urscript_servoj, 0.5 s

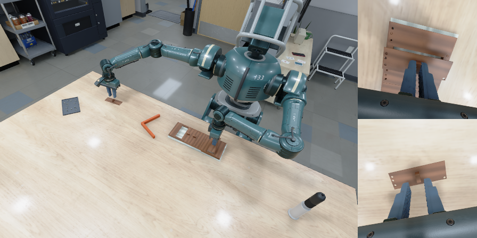R joints 62 87 -78 55 -82 76 -42, 320 -711 814, 0 0 -100, 17 -99 0, 24. L joints 79 12 -96 113 -102 92 15, 306 -6 814, 0 8 -100, 100 4 1, 7. Torso joints 329. Base. Camera 978 73 1612, -64 -29 -71, -49 87 9
servoj([1.0895, 1.5140, -1.3631, 0.9673, -1.4377, 1.3300, -0.7330]) # right
rq_move(200) # right
servoj([1.3772, 0.2089, -1.6751, 1.9798, -1.7859, 1.5998, 0.2537]) # left
rq_move(240) # left
set_torso([0.329])
set_base([0.000, 0.000, 0.0000])

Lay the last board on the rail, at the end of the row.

servoj([1.0318, 1.4746, -1.3899, 0.9153, -1.3904, 1.2579, -0.7596]) # right
rq_move(254) # left
